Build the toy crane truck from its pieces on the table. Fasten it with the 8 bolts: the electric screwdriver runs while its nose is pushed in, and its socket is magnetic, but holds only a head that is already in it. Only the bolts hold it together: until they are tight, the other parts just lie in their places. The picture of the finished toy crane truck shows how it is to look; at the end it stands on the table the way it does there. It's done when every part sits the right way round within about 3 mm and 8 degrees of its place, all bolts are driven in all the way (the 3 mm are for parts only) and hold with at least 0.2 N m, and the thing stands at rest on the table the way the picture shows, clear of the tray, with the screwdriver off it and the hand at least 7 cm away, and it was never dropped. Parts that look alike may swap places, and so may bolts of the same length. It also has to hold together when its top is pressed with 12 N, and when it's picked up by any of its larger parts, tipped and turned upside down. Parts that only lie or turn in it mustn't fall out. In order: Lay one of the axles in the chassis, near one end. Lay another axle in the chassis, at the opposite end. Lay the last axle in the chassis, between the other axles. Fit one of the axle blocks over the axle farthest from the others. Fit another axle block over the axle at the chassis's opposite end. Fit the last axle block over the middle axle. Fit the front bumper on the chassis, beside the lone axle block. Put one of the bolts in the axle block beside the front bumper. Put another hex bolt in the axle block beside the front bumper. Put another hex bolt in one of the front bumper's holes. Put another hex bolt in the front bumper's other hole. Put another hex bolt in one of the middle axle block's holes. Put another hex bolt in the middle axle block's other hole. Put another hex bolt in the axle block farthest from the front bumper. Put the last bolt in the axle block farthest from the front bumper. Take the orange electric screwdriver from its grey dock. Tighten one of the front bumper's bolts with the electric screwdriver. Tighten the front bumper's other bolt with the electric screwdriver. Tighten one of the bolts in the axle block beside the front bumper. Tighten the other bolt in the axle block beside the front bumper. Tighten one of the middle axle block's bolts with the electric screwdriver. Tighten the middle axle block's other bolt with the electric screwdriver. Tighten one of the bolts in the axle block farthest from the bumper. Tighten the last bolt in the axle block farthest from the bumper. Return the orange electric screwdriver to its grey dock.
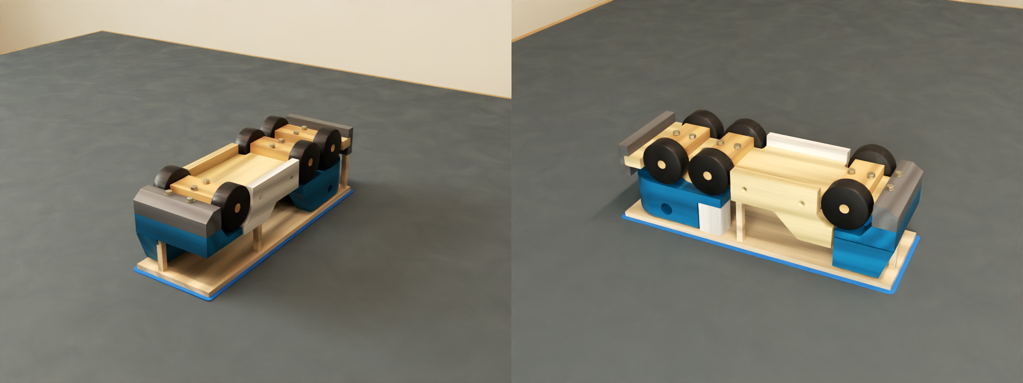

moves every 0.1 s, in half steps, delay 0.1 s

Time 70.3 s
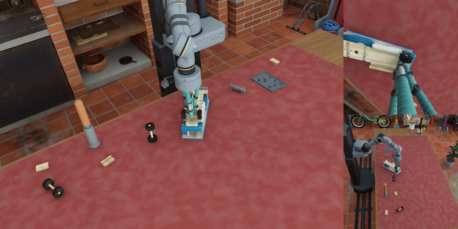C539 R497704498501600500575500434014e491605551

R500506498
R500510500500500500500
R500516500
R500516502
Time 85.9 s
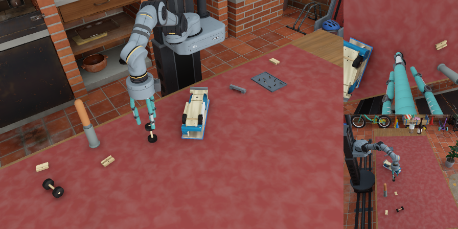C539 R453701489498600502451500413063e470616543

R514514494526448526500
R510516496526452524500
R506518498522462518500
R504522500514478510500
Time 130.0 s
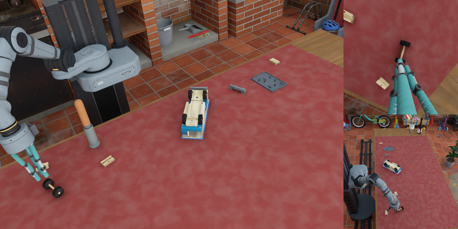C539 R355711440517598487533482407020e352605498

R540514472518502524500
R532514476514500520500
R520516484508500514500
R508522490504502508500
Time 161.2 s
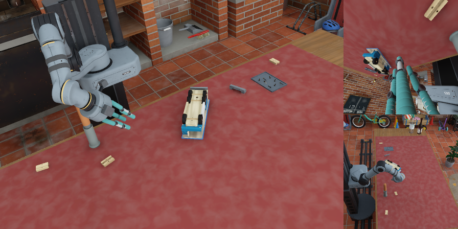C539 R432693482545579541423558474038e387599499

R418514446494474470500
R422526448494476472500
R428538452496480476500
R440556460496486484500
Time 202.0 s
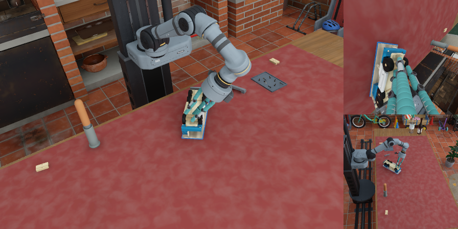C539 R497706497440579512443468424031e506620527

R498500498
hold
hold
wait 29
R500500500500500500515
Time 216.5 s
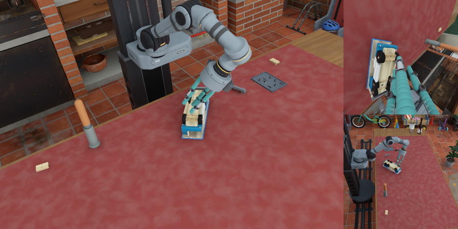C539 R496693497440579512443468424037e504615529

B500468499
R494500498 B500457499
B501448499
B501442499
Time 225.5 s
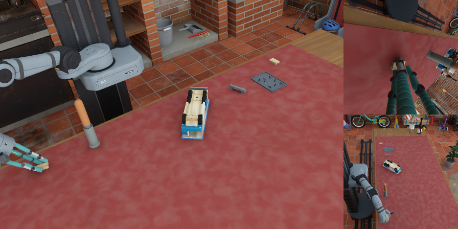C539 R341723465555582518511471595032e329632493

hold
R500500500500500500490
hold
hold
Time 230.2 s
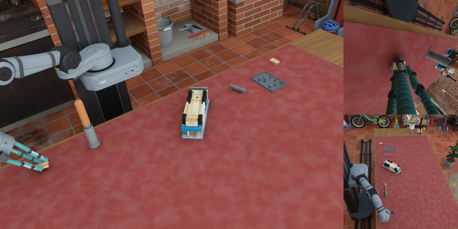C539 R342720465554582518510472596031e330630493

R574456501486476506500e560426509
R588460499484468508500
R588460501484468510500
R590460501484468508500
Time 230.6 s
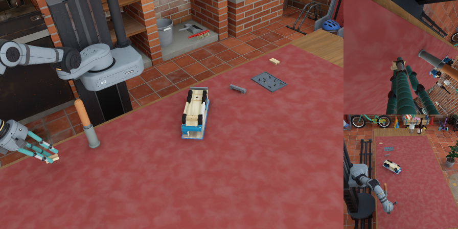C539 R358711465546587518493483598031e342614495

R590462503486468508500
R590462507486466508500
R590464515486464508500
R590468521488462510500
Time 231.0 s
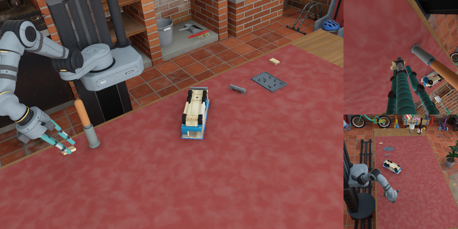C539 R378702466535592517469494595031e360601499

R590474527490462510500e568466531
R590480531490462510500
R588484533490460510500
R590486535492460510500
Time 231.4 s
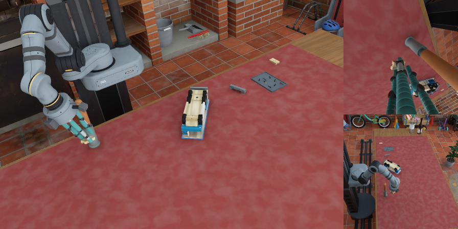C539 R398697472522596517443499582031e376593507

R590486539494460512500
R588488543496458510500
R588490547496458510500
R588494547498458512500
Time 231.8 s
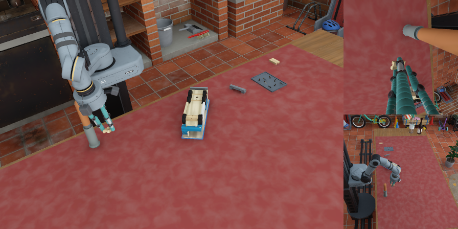C539 R418694481508598516420496560031e391589514

R586496547500458512500
R584498547500458510500
R582498549502460510500
R583498553504460512500
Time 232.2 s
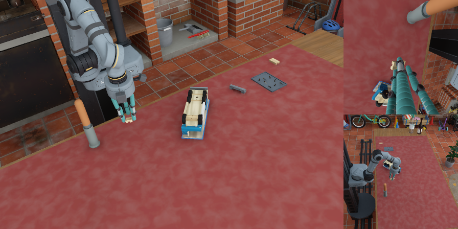C539 R437693492494599516406489532031e407588517

R583502557504458512500
R583504557504458510500
R583504555506460510500
R583504555510462512500
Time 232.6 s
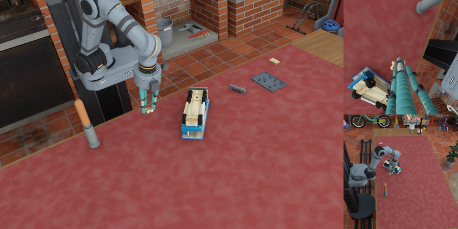C539 R455693504480597515402479501031e425591521

R583504555510460512500
R583504555510460512500
R581504557512462512500
R581506555514462512500
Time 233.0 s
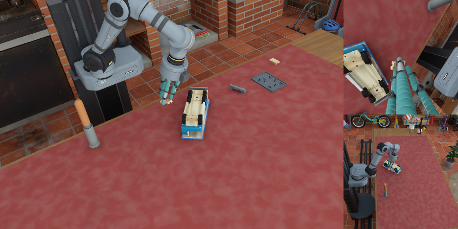C539 R473694517466593514409471470031e447597525

R583506553514462512500
R583506555516462512500
R581506555518462512500
R579504553518464512500
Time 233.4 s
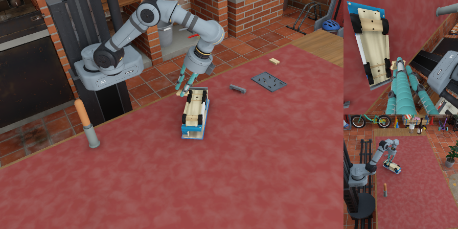C539 R491695529453587513425469442031e470608532

R574504549516468512500
R552518533512476508500
R528530518508488504500
R510522502504496500500
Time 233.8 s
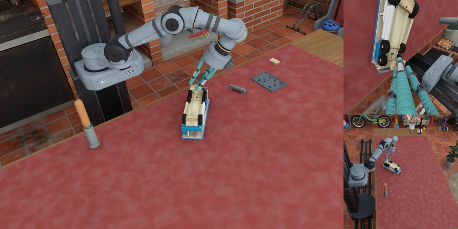C539 R505698538444582512442471424031e489624542

hold
hold
hold
hold
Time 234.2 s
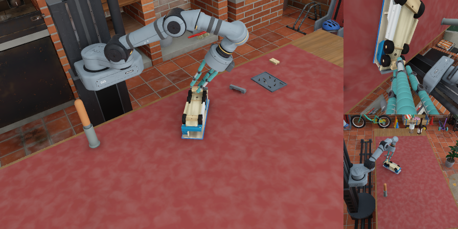C539 R506700538444582512442472423031e491627542

hold
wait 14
R500500500500500502500
hold
hold
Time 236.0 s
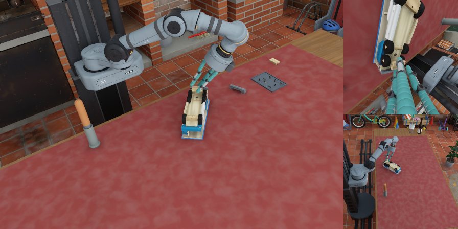C539 R505700538444582512442472423031e491627542

hold
hold
hold
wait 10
R498502502498500500500
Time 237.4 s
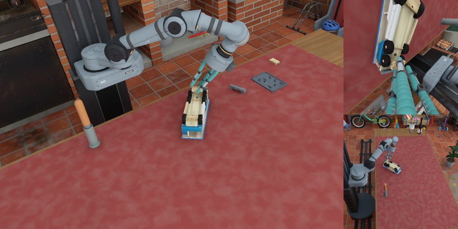C539 R506700538443581512442471423031e491627542

R498504504
hold
hold
hold
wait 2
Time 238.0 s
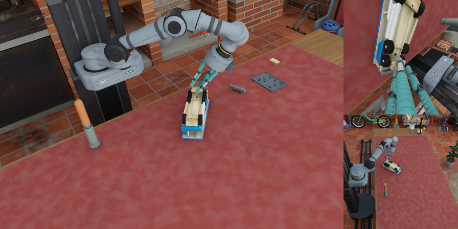C539 R505700539443582512442471424031e491627543

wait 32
R498502500
R498504500
R498506500500500498500
R500506500
R500506500
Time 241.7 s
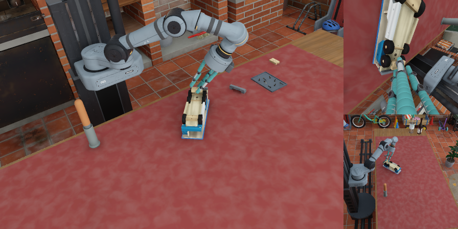C539 R505701539444582511442471424031e491626542

R500510500
R500516502
R500516502
R502512500
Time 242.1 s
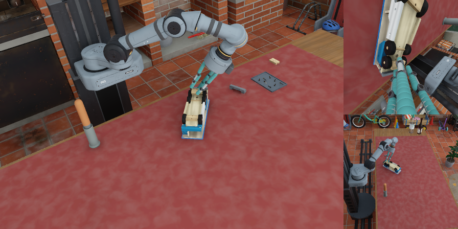C539 R505703539444582512442471424031e491627542

R502508500
R500506500
R500504500
R500502500
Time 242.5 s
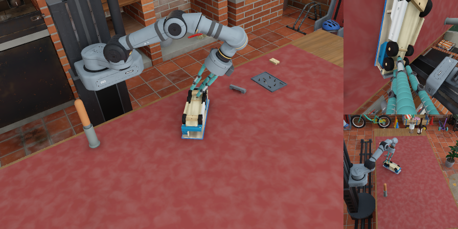C539 R505706539444582512442471424031e491629542

hold
hold
hold
hold
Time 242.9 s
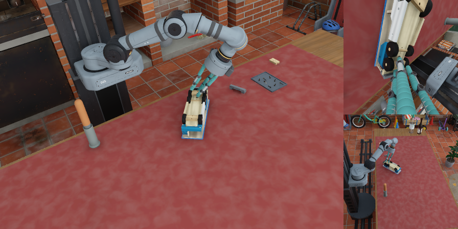C539 R505706539444582511442471424031e491629542

hold
hold
hold
hold
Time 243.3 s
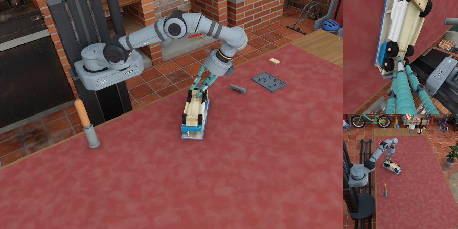C539 R505706539444582511442471424031e491629542

hold
hold
hold
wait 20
R500500500
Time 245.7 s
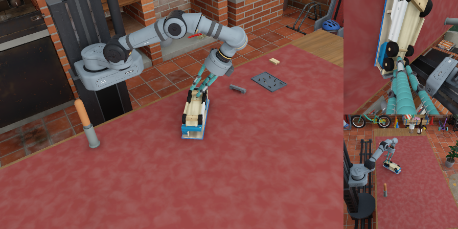C539 R505706539444582511442471424031e491629542

R500500500502502500500
R500502498
hold
R502502498
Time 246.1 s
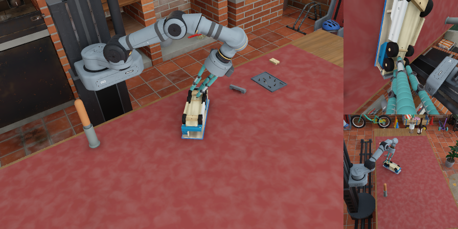C539 R505706539444582513442472424031e491629542

hold
hold
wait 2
R500500498500500500500
hold
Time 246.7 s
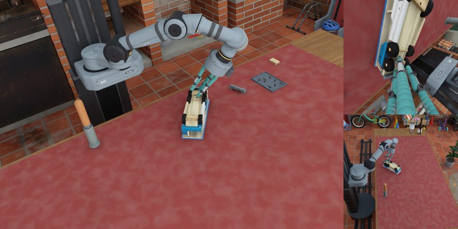C539 R505706539444582513442472424031e491629542

hold
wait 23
R502500498498500500500
hold
R502498496
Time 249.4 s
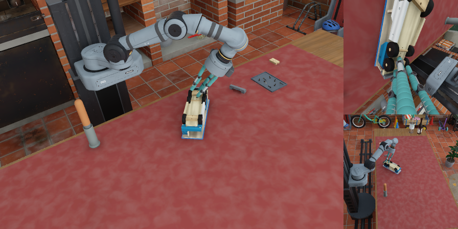C539 R505706539444582513442472424031e492629542

hold
hold
hold
hold
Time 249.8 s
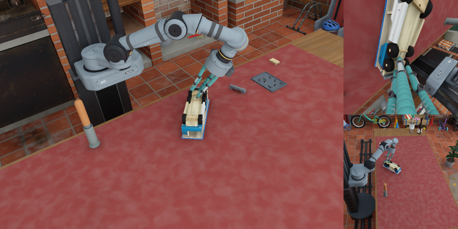C539 R505706538444582512442471424031e492629542

hold
hold
hold
hold
hold
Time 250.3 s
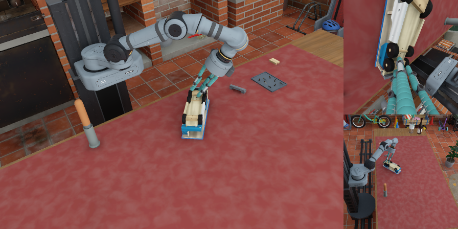C539 R505706538444582512442471424031e492629542

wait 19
R500500502
hold
R500500502
hold
hold
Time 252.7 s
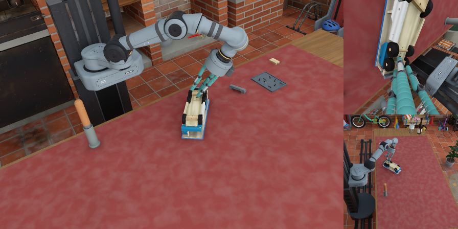C539 R505706539444582512442471424031e492629542

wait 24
R500500500500500500515
R500500500500500500506
hold
hold
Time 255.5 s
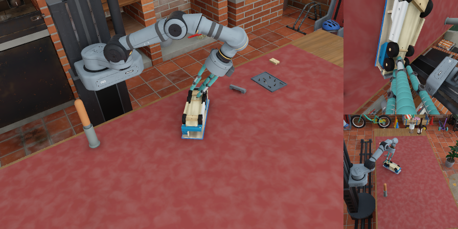C539 R505706539444582512442471424038e492629542

hold
hold
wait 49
R500492500
R502468498
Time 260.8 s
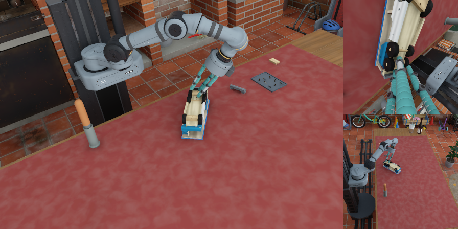C539 R505706539444582512442471424037e492629542

R502446500
R500442500
R500452502
R500474500
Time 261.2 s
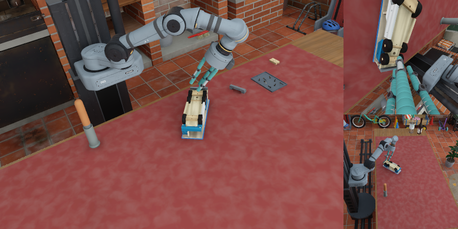C539 R506696538444582512442472424037e491625543

hold
hold
hold
hold
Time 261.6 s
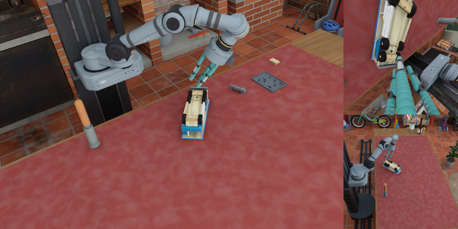C539 R506693538444582512442472424037e491624543

B500504500
B500513500
B500523500
B499532500
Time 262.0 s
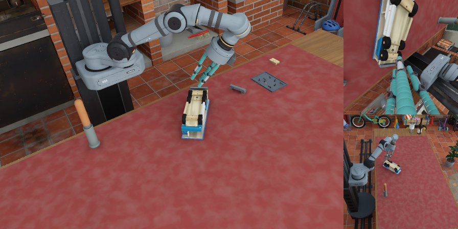C539 R508693540444582512442472424037e493624544

B499541499
R500500502 B500548499
B499554499
B499560499
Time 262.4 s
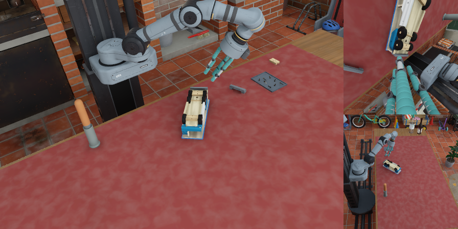C539 R525693549444582512442472424037e508624552

B499564499
B498566500
B499567500
B499567499
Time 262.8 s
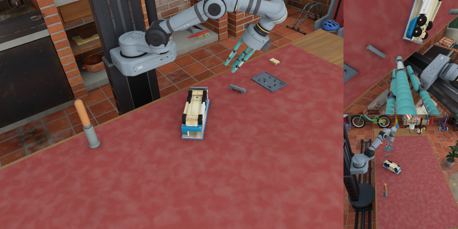C539 R550693563444582512442471424037e532624566

B498566499
B499563499
B499558499
B499552499
